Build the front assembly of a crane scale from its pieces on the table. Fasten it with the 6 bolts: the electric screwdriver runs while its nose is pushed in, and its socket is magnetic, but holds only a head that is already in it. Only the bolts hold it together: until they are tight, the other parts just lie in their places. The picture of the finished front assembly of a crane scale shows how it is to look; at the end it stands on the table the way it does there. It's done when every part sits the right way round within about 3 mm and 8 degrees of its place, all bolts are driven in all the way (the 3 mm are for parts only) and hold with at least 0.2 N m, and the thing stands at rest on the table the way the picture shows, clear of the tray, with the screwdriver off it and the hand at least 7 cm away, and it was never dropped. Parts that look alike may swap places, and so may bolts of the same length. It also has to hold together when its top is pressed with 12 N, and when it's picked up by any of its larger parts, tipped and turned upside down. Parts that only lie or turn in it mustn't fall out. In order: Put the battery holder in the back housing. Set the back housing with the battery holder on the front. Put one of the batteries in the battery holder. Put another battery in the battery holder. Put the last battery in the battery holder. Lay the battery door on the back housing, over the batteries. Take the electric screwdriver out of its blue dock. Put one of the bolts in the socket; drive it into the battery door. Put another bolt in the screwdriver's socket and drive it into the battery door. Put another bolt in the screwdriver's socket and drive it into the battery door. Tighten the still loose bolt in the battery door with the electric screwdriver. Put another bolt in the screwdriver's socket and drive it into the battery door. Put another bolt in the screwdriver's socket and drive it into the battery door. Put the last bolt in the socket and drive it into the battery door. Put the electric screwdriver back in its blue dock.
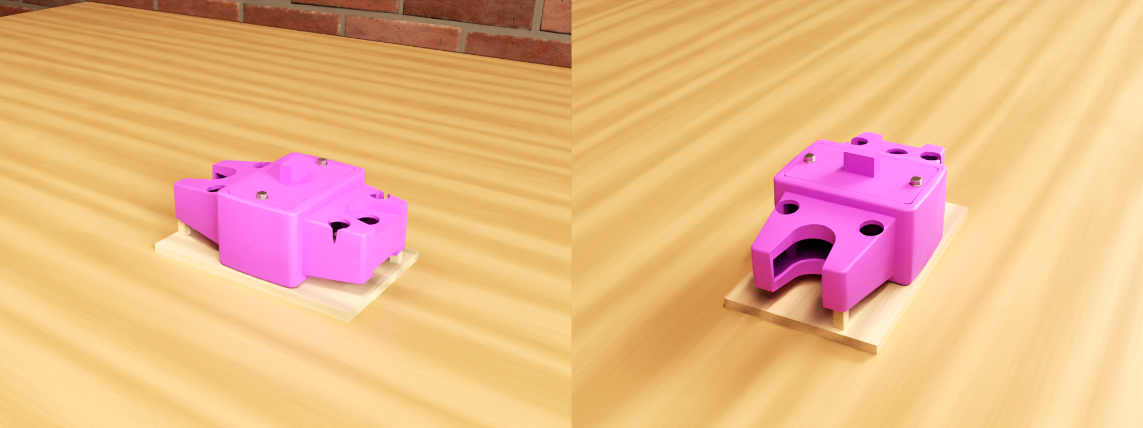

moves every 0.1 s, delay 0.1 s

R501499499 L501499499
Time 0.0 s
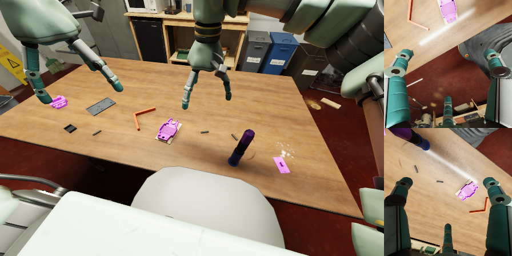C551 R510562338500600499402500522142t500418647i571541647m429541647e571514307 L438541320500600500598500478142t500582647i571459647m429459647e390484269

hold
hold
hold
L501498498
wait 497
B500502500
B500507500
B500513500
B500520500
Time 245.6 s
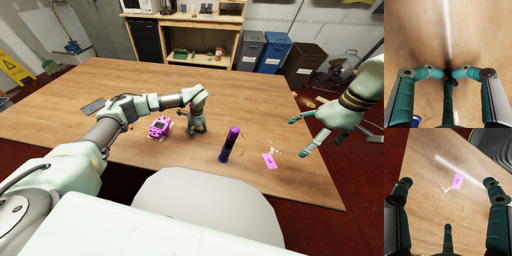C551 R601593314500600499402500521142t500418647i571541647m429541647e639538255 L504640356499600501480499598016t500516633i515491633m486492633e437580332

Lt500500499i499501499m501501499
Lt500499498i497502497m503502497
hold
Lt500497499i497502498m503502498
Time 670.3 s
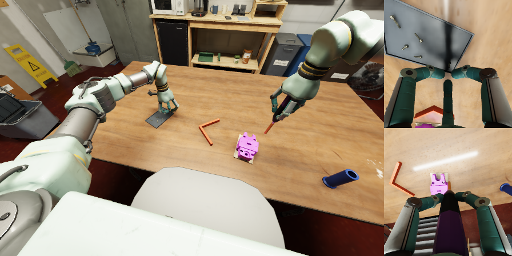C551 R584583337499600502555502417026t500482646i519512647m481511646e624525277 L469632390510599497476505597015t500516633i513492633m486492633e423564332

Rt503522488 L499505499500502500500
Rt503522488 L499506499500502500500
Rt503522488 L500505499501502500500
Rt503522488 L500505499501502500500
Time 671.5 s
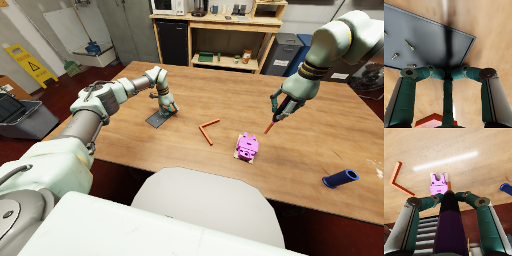C551 R584583337499600502555502417026t500482646i519512647m481511646e624525277 L468638391510599497480505598015t500515632i513492633m486492633e425567332

Rt503522488
Rt503522488
Rt503522488
Rt503522488
Rt503522488m535486477
Rt503522488
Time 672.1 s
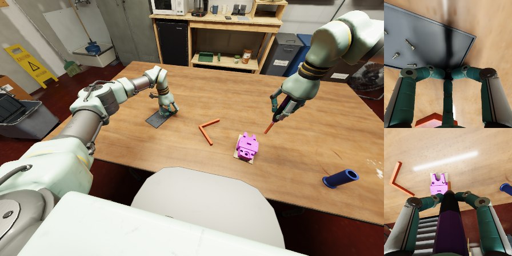C551 R583583337499600502555502417026t500482646i519512647m481511646e624525277 L468637390510599497480505598015t500516633i513492633m486492633e425567332

Rt503522488
Rt503522488
Rt503522488 L500500498
Rt503522488 L500501498
Rt503522488 L500502498
Rt503522488 L500502498t500499500i499501500m502501500
Rt503522488 L500502498t500498499i497502498m503502498
Rt503522488 Lt500497499i495503497m505503497
Rt503522488 Lt500496499i493504496m506504496
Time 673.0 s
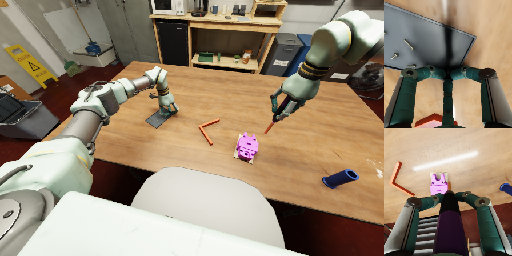C551 R584583337499600502555502417026t500482646i519512647m481511646e624525277 L468638391510599497480505598010t500513630i511494631m489493631e425568332

Rt503522488 Lt500497499m505503497
Rt503522488 Lt500497500i496502498m504502498
Rt503522488 L499500498
Rt503522488 Lt500499501i499500501m501500501
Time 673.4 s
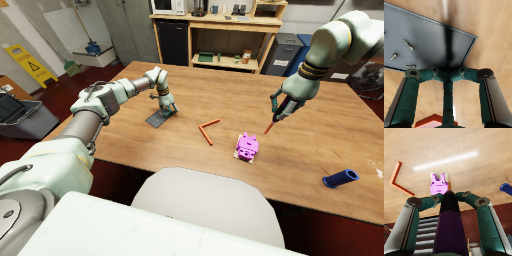C551 R584583337499600502555502417026t500482646i519512647m481511646e624525277 L468638390510599497480505598002t500510630i507496629m492496629e425568332

Rt503522488 L500501498
Rt503522488
Rt503522488 Lt500498500i498501500m503501499
Rt503522488 Li498502499m503502498
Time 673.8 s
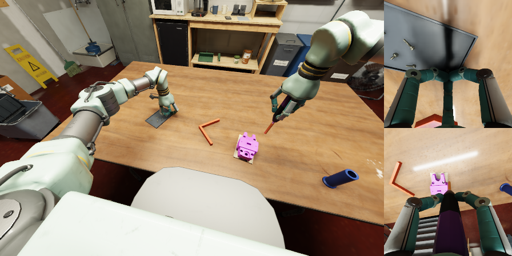C551 R583583337499600502555502417026t500482646i519512647m481511646e624525277 L468638390510599497480505598000t500509630i506496629m493496630e425568332

Rt503522488 Lt500497499i497502499m504502498
Rt503522488 Li496502498m505502497
Rt503522488 L499502498t500497499
Rt503522488 L499501497
Rt503522488 L498501495
Rt503522488 L498502494
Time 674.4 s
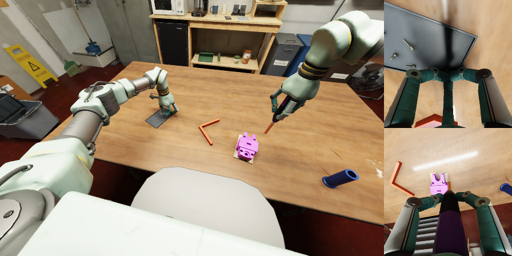C551 R584583337499600502555502417026t500482646i519512647m481511646e624525277 L468638390510599497480504598000t500509631i506496629m493497630e425568332

Rt503522488 L498502494t500497498
Rt503522488 L497501494
Rt503522488 L497501494
Rt503522488 Li496503498
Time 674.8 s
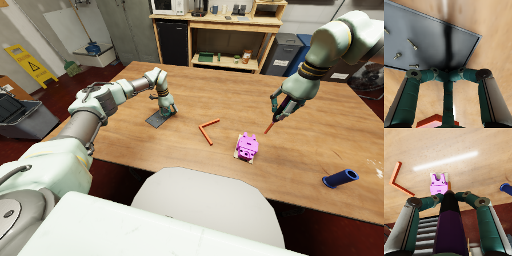C551 R583583337499600502555502417026t500482646i519512647m481511646e624525277 L468638389510599497480505598000t500509631i506496629m493497630e424568332

Rt503522488 L498501496
Rt503522488
Rt503522488
Rt503522488
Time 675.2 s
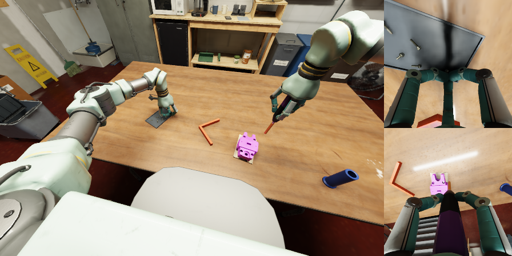C551 R583583337499600502555502417026t500482646i519512647m481511646e624525277 L468638388510599497480505598000t500509631i506496629m493497630e422568332

Rt503522488 Le505493503
Rt503522488
Rt503522488 Lt500496498
Rt503522488
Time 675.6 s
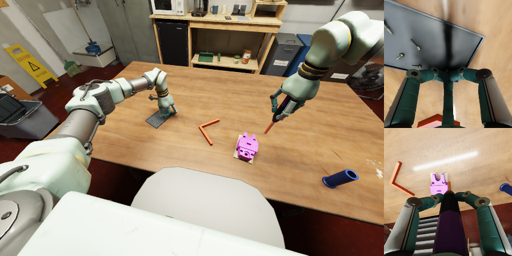C551 R584583337499600502555502417026t500482646i519512647m481511646e624525277 L468639388510599497480505598000t500509631i506496629m493497630e422566332

Rt503522488
Rt503522488 Li497502499m504502498
Rt503522488 Lt500498499i499501500m502501499
Rt503522488 Lt500502501i504498503m498498502
Rt503522488 L499499499t500504501i505497503m496497502
Rt503522488 L499496499t500506501i508496503m495496502
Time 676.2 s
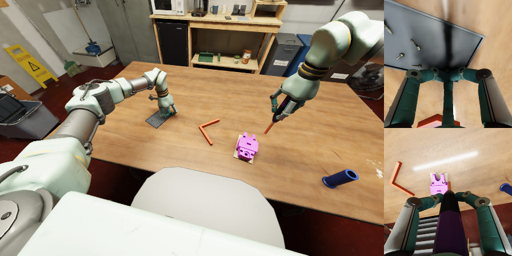C551 R584583337499600502555502417026t500482646i519512647m481511646e624525277 L468639388510599497480505598000t500509631i506496629m493497630e422566332

Rt503522488 L500492498t500504501i508496504m494496503
Rt503522488 L501487498t500503500i505498501m494496502
Rt503522488 L500483498i502499500m497498501
Rt503522488 L499483499t500502500
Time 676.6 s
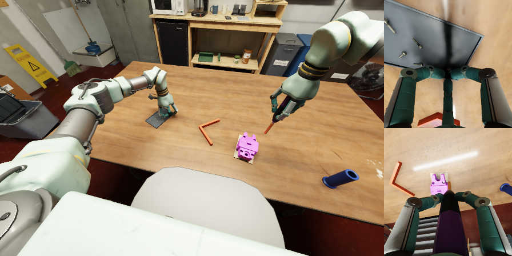C551 R584583337499600501555502417026t500482646i519512647m481511646e624525277 L468637388510599497480505598014t500514632i514492633m487493633e422564332

Rt503522488 L500486499
Rt503522488 L500491499
Rt503522488
Rt503522488
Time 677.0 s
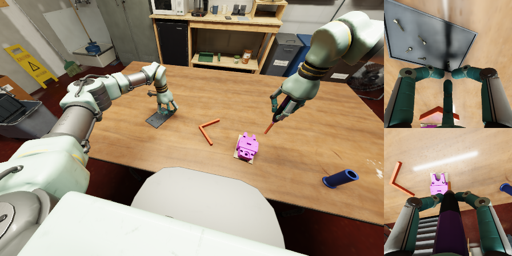C551 R584583337499600502555502417026t500482646i519512647m481511646e624525277 L468632388510599497480505598016t500516632i514492632m486492633e421562332

Rt503522488
Rt503522488
Rt503522488
Rt503522488i461482471
Rt503522488
Rt503522488
Rt503522488
Rt503522488
Rt503522488
Rt503522488
Rt503522488
Rt503522488
Rt503522488
Rt503522488
Rt503522488
Rt503522488
Rt503522488m535486476
Rt503522488 L499501499500498500500
Rt503522488 L499503499500495500500
Rt503522488 L499504499500494500500
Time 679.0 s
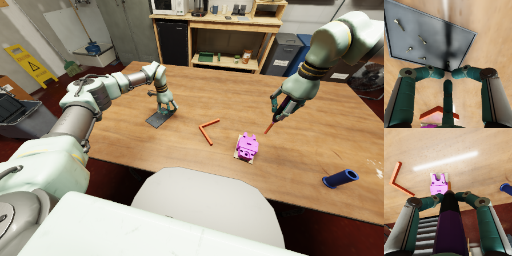C551 R584583337499600502555502417026t500482646i519512647m481511646e624525277 L468632388510599497480505598016t500516632i514492632m486492633e421562332

Rt503522488 L499504499500494500500
Rt503522488 L499505499500494500500
Rt503522488 L498505499500494500500
Rt503522488 L499505500500494500500
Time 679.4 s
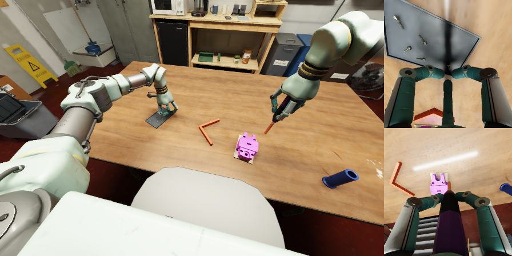C551 R584583337499600502555502417026t500482646i519512647m481511646e624525277 L467634388510599498472505596016t500516632i514492632m486492633e421563332

Rt503522488 L499505500
Rt503522488 L500505499
Rt503522488 L499505499
Rt503522488 L500505499
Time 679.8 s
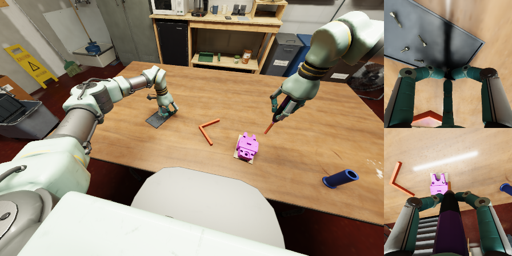C551 R584583337499600502555502417026t500482646i519512647m481511646e625525277 L467637388510599498467505594016t500516632i514492632m486492633e422565332

Rt503522488 L500506499
Rt503522488 L500505498
Rt503522488 L499498498
Rt503522488
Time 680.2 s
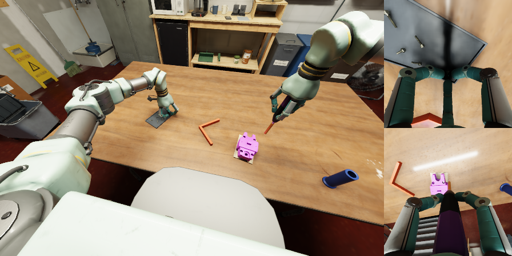C551 R584583337499600502555502417026t500482646i519512647m481511646e624525277 L467638389510599498467505594016t500516632i514492632m487492631e422566332

Rt503522488
Rt503522488
Rt503522488
Rt503522488
Rt503522488
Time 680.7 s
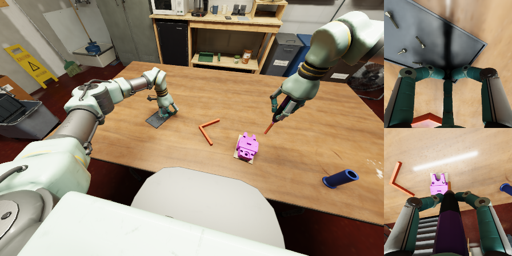C551 R584583337499600502555502417026t500482646i519512647m481511646e624525277 L467638388510599498467505594016t500516632i514492632m486492633e422566332

Rt503521488
Rt503521488 Lm499500501
Rt503522488
Rt503522488 L500500499
Rt503522488 L500501499
Rt503521488 L501503498
Rt503521488 Lt500499500i499500500m500501500
Rt503521488 Lt500497499i496502498m503502499
Rt503522488 L499502499500499500500t500496498i494503497m505503498
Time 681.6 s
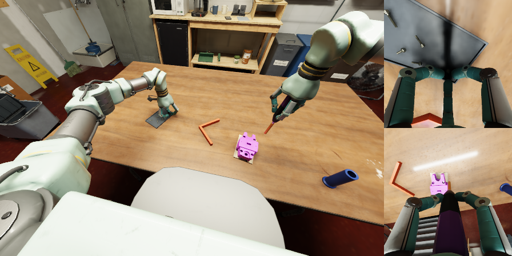C551 R584583337499600502555502417026t500482646i519512647m481511646e624525277 L467638389510599498467505594015t500516632i514492632m487493631e422566332

Rt503522488 Lt500495497i493504496m506504497
Rt503521488 Lt500496498m505503498
Rt503521488 L499502498500500500500t500497499i496502498m504502498
Rt503521488 Lt500499501i499501500m501500500
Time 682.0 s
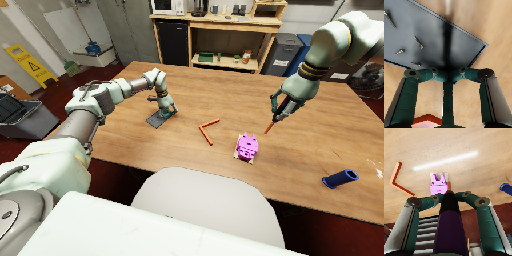C551 R584583337499600501555502417026t500482646i519512647m481511646e624525277 L467639389510599499466505594002t500511629i507495629m493496629e422566332

Rt503521488 L500501498m501500501
Rt503521488 L501501498t500499501i498501500m502500500
Rt503521488 L501502498m502501500
Rt503521488
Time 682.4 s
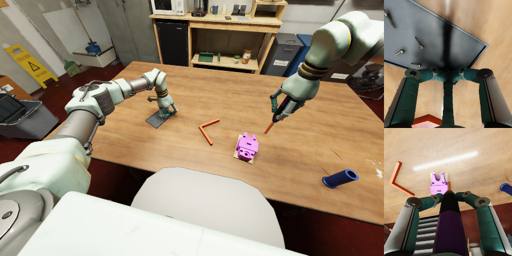C551 R584583337499600502555502417026t500482646i519512647m481511646e624525277 L467639389510599499466505594000t500509630i507496630m494497629e422566332

Rt503521488 Lt500500501i499500500m501500501
Rt503521488 Lt500499501i499501500
Rt503521488m535487476 L500503498
Rt503521488
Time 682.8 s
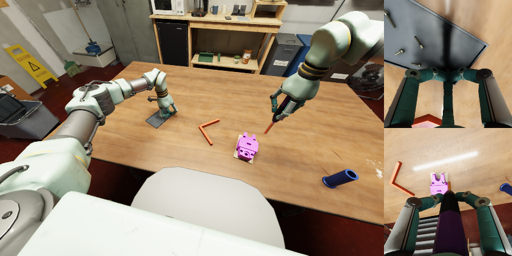C551 R584583337499600502555502417026t500482646i519512647m481511646e624525277 L467639389510599499466505594000t500509630i507496630m494497630e422566332

Rt503521488 Lt500499500i498501499m502501500
Rt503521488 L500502498
Rt503521488
Rt503521488 L500503498
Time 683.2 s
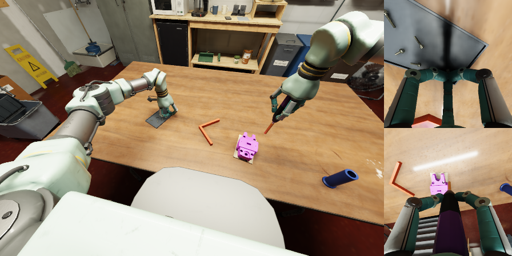C551 R584583337499600502555502417026t500482646i520512647m481512646e624525278 L467639389511599499466505594000t500509630i507496630m494497630e422566332

Rt503521488
Rt503521488
Rt503521488 L500502498
Rt503521488
Rt503521488
Rt503521488
Rt503521488
Rt503521488
Rt503521488
Rt503521488 Le505498502
Rt503521488
Rt503521488
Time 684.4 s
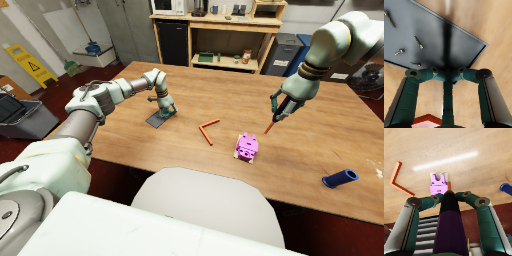C551 R584583337499600502555502417026t500482646i520512647m481512646e624525277 L467639389511599499466505594000t500509630i507496630m494497630e422566332

Rt503521488m535486476
Rt503521488 L500501497
Rt503521488 L500500497
Rt503521488 L500499497
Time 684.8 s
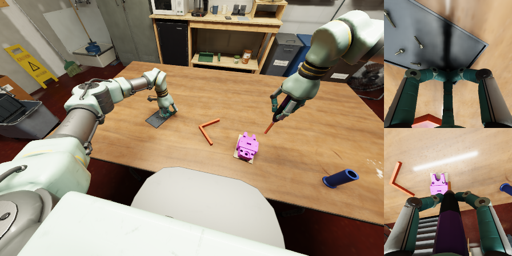C551 R584583337499600502555502417026t500482646i520512647m481512646e624525277 L467639389511599499466505594000t500509630i507496630m494497630e422565332

Rt503521488 L500497497
Rt503521488 L500496497i497501499
Rt503521488 L500495498
Rt503521488 L499496499
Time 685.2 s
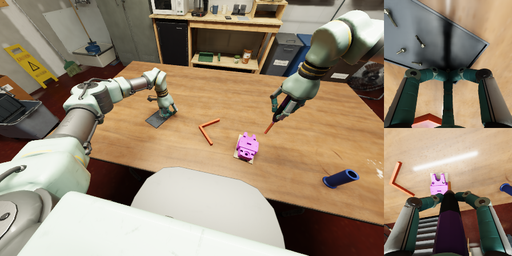C551 R583583337499600501555502417026t500482646i520512647m481512646e624525277 L468638388510599498466505594000t500509631i507496631m494497630e422564332

Rt503521488 Lt500498500
Rt503521488
Rt503521488 L500497498
Rt503521488 L500496498t500498499i497502498m503501499
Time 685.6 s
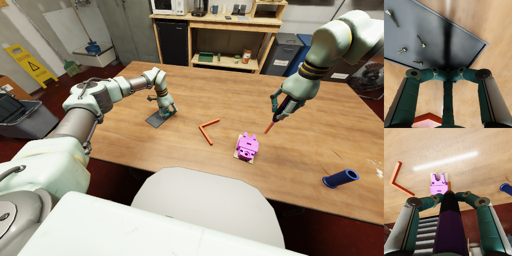C551 R583583337499600502555502417026t500482646i520512647m481512646e624525277 L467638388510599498466505594000t500508631i507496631m494496631e422564332

Rt503521488 L500492498
Rt503521488 L500488499
Rt503521488 L500484499i496502498m503502498
Rt503521488 L500483499
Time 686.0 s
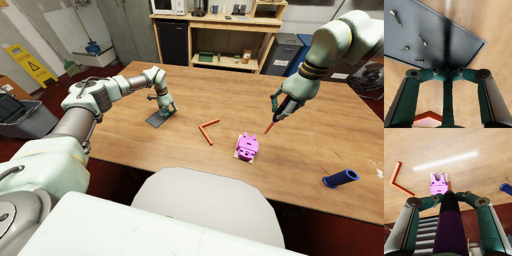C551 R584583337499600502555502417026t500482646i520512647m481512646e624525277 L468635388510599498466505594000t500508631i507496632m494496631e421562332

Rt503521488 L500486498
Rt503521488
Rt503521488
Rt503521488
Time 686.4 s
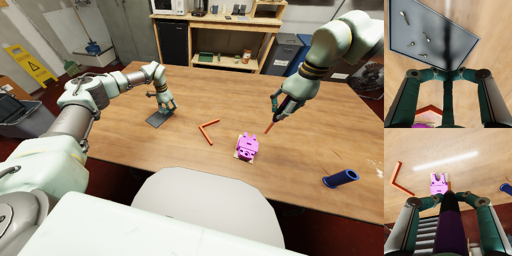C551 R584583337499600502555502417026t500482646i520512647m481512646e624525277 L468631388510599498466505594000t500508632i507496632m494497631e420560332

Rt503521488
Rt503521488
Rt503521488
Rt503521488
Rt503521488
Rt503521488
Rt503521488
Rt503521488
Rt503521488
Rt503521488
Rt503521488
Rt503521488
Rt503521488
Rt503521488
Rt503521488 Lt500499499i498501498m501501499
Rt503521488 Lt500500501i500500501m499500500
Rt503521488 Lt500506501i505497501m494497501
Rt503521488 Lt500507501i507496501m493496501
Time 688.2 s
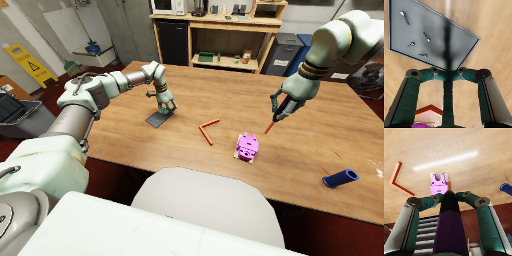C551 R584583337499600502555502417026t500482646i520512647m481512646e624525277 L468631388510599498466505594000t500508632i507496632m493496631e421560332

Rt503521488 Lm494496501
Rt503521488 Lt500503500
Rt503521488i461482470
Rt503521488
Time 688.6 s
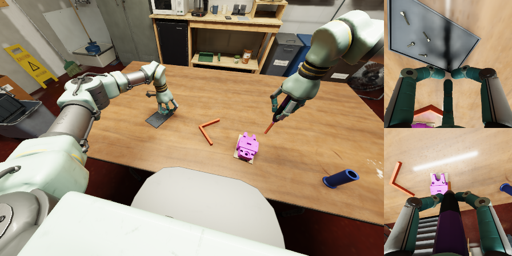C551 R584583337499600502555502417026t500482646i520512647m481512646e624525277 L468631388510599498466505594015t500515633i514492633m487492633e421560332

Rt503521488
Rt503521488
Rt503521488
Rt503521488
Rt503521488
Rt503521488
Rt503521488
Rt503521488
Rt503521488
Rt503521488
Rt503521488
Rt503521488
Rt503521488
Rt503521488
Rt503521488
Rt503521488
Rt503521488
Rt503521488
Rt503521488
Rt503521488
Rt503521488 L500500499500499500500
Rt503521488 L500503499500498500500
Rt503521488 L501505499500497499500
Rt503521488 L502505499500497499500
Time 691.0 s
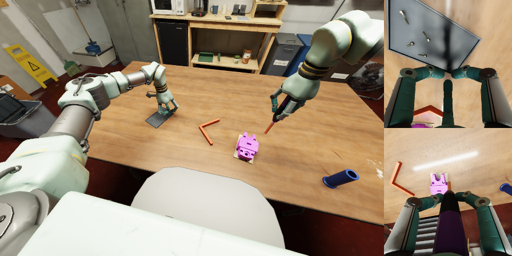C551 R584583337499600502555502417026t500482646i519512647m481512646e624525277 L468632388510599498465505594015t500516633i514492633m486492633e421561332

Rt503521488 L502505499500497499500
Rt503521488 L503505499500497500500
Rt503521488 L502505499500496500500
Rt503521488 L503504498
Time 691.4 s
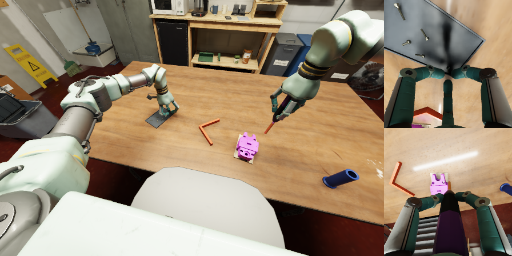C551 R584583337499600502555502417026t500482646i519512647m481512646e624525277 L469635388511599499461506592015t500516633i514492633m486492633e421562332

Rt503521488 L502504498501498499500
Rt503521488 L502504498
Rt503521488 L500505498
Rt503521488 L500505498
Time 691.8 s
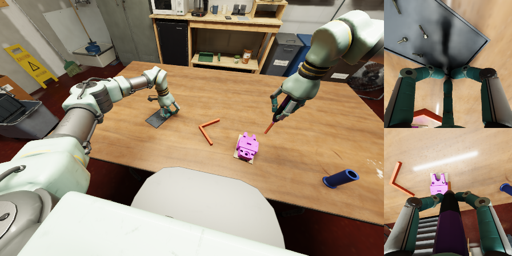C551 R583583337499600502555502417026t500482646i519512647m481512646e624525277 L469637388512599500459505591016t500516633i514492633m486492633e422564332

Rt503521488 L500506498
Rt503521488 L500498499
Rt503521488
Rt503521488
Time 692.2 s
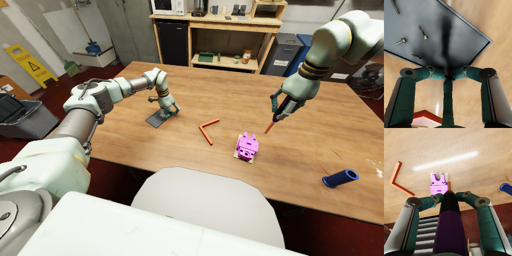C551 R584583337499600502555502417026t500482646i519512647m481512646e624525277 L470637389512599500459505591015t500516633i513492632m486492633e422565332

Rt503521488
Rt503521488
Rt503521488
Rt503521488
Rt503521488
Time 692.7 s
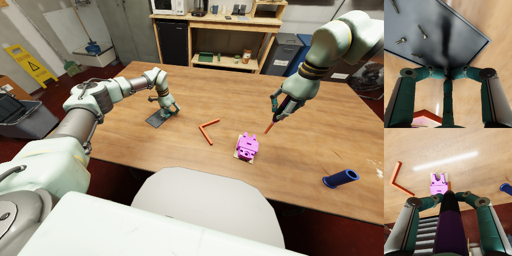C551 R584583337499600502555502417026t500482646i519512647m481512646e624525277 L470637388512599500459505591015t500516633i514492633m486492633e422565332

Rt503521488
Rt503521488 L500499498
Rt503521488 L500500498
Rt503521488 L500502498
Rt503521488 L500503499
Rt503521488 Lt500499500i500500501m501501500
Rt503521488 Lt500497499i497502499m504502498
Rt503521488 Lt500496498i496503498m505503497
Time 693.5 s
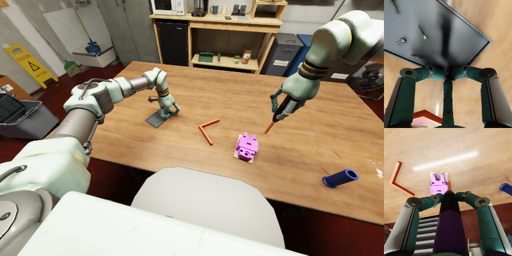C551 R584583337499600502555502417026t500482646i519512647m481512646e624525277 L470638389512599500459505591014t500515633i513492631m487492633e422565332

Rt503521488 L500502498t500495497i494504497m506504496
Rt503521488 L500502498t500497498i497502499m503502498
Rt503521488 Lt500497499i497502499m504502498
Rt503521488 Lt500497500i498501500
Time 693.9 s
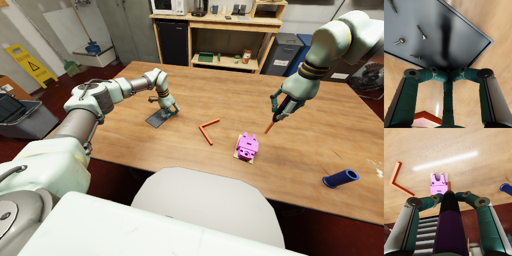C551 R583583337499600501555502417026t500482646i519512647m481512646e624525277 L470638388512599500459505591003t500510630i507496628m492496629e422565332

Rt503521488 L500501499i498501500m503502499
Rt503521488 Li498501500
Rt503521488 L501502499i498501501m502501500
Rt503521488 Lt500499500i500500502m501500501
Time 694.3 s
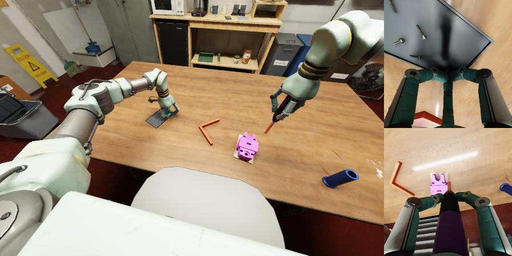C551 R584583337499600502555502417026t500482646i519512647m481512646e624525277 L470638388512599500459505591000t500509630i507496628m493496629e422565332

Rt503521488 Lt500500501i501500502m500500501
Rt503521488
Rt503521488 L500503498i500500502
Rt503521488 Lt500498499i499500501m501500500
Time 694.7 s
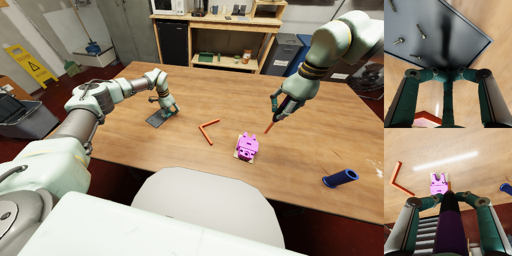C551 R584583337499600502555502417026t500482646i519512647m481512646e624525278 L470638389512599500459505591000t500509631i507496629m493496629e422565332

Rt503521488 L500502498t500496498i496502499m504502498
Rt503521488
Rt503521488
Rt503521488
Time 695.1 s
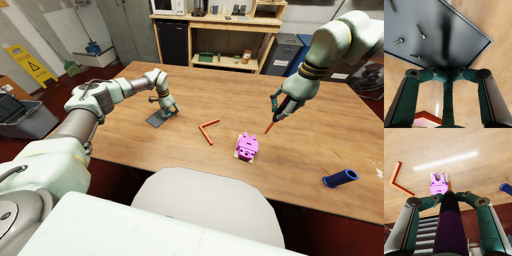C551 R584583337499600502555502417026t500482646i519512647m481512646e624525278 L470638389512599500459505591000t500508631i506496629m493497629e422565332

Rt503521488
Rt503521488
Rt503521488
Rt503521488
Rt503521488
Rt503521488
Rt503521488
Rt503521489
Rt503521489
Rt503521488
Rt503521488
Rt503521488
Rt503521488
Rt503521488
Rt503521488 L499501499
Rt503521488 L499499499
Rt503521488 L499498498
Rt503521488
